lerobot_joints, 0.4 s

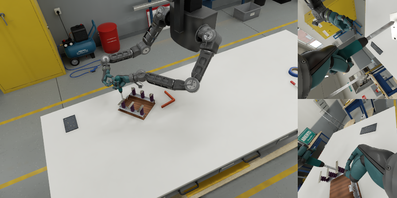R joints 27 14 0 68 70 -76 18, 618 -178 185, -23 90 -38, 94 11 -32, 0, tips 18 39 106, 19 50 107, 7 44 70, -10 41 62. L joints 45 19 -64 90 -19 -32 -23, 679 -34 294, 98 14 -11, -13 99 7, 0, tips 36 -62 103, 20 -35 71, 6 -34 70, -9 -31 66. Torso joints 424. Base. Camera 1074 1100 1340, -36 -60 -71, -81 58 -8
{"right_j1.pos": 27.3, "right_j2.pos": 14.4, "right_j3.pos": 0.3, "right_j4.pos": 68.5, "right_j5.pos": 69.6, "right_j6.pos": -75.8, "right_j7.pos": 17.9, "right_grip.pos": 0, "right_thumb_x.pos": 18.0, "right_thumb_y.pos": 39.2, "right_thumb_z.pos": 105.9, "right_index_x.pos": 19.3, "right_index_y.pos": 50.4, "right_index_z.pos": 107.3, "right_middle_x.pos": 6.6, "right_middle_y.pos": 43.6, "right_middle_z.pos": 69.9, "right_ring_x.pos": -9.8, "right_ring_y.pos": 41.3, "right_ring_z.pos": 61.9, "left_j1.pos": 45.1, "left_j2.pos": 19.1, "left_j3.pos": -64.1, "left_j4.pos": 89.7, "left_j5.pos": -18.6, "left_j6.pos": -32.1, "left_j7.pos": -22.6, "left_grip.pos": 0, "left_thumb_x.pos": 35.8, "left_thumb_y.pos": -62.1, "left_thumb_z.pos": 103.2, "left_index_x.pos": 19.7, "left_index_y.pos": -35.0, "left_index_z.pos": 71.3, "left_middle_x.pos": 5.7, "left_middle_y.pos": -34.1, "left_middle_z.pos": 70.5, "left_ring_x.pos": -8.6, "left_ring_y.pos": -30.6, "left_ring_z.pos": 65.6, "t1.pos": 424.4, "forward.pos": 0.0, "left.pos": 0.0, "turn_left.pos": 0.0}

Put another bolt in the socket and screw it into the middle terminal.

{"right_j1.pos": 27.4, "right_j2.pos": 14.4, "right_j3.pos": 0.2, "right_j4.pos": 68.4, "right_j5.pos": 69.6, "right_j6.pos": -75.8, "right_j7.pos": 17.8, "right_grip.pos": 0, "right_thumb_x.pos": 17.7, "right_thumb_y.pos": 39.3, "right_thumb_z.pos": 105.4, "right_index_x.pos": 19.4, "right_index_y.pos": 50.1, "right_index_z.pos": 107.1, "right_middle_x.pos": 6.6, "right_middle_y.pos": 43.8, "right_middle_z.pos": 70.2, "right_ring_x.pos": -9.8, "right_ring_y.pos": 41.3, "right_ring_z.pos": 61.2, "left_j1.pos": 45.6, "left_j2.pos": 19.3, "left_j3.pos": -64.4, "left_j4.pos": 89.9, "left_j5.pos": -17.3, "left_j6.pos": -32.6, "left_j7.pos": -22.9, "left_grip.pos": 0, "left_thumb_x.pos": 34.6, "left_thumb_y.pos": -64.5, "left_thumb_z.pos": 102.1, "left_index_x.pos": 20.7, "left_index_y.pos": -45.0, "left_index_z.pos": 58.3, "left_middle_x.pos": 5.2, "left_middle_y.pos": -45.1, "left_middle_z.pos": 57.5, "left_ring_x.pos": -9.9, "left_ring_y.pos": -40.4, "left_ring_z.pos": 53.4, "t1.pos": 424.7, "forward.pos": 0.0, "left.pos": 0.2, "turn_left.pos": 0.0}
